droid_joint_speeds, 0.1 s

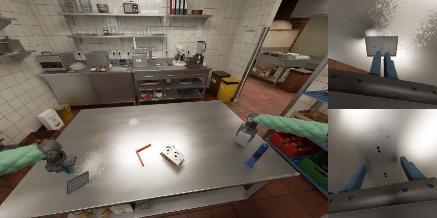R joints 71 77 -98 82 89 -62 -122, 669 -750 801, -1 0 -100, 79 62 0, 82. L joints 90 84 -119 124 73 -66 57, 522 485 868, 0 0 -100, 23 -97 0, 8. Torso joints 754. Camera 147 -12 1530, 81 -10 -58, -13 -99 0

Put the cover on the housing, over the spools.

[-0.03, -0.02, 0.00, -0.03, 0.00, 0.04, 0.00, 0.26, 0.00, 0.00, 0.00, 0.00, 0.00, 0.00, 0.00, 0.92, 0.000]
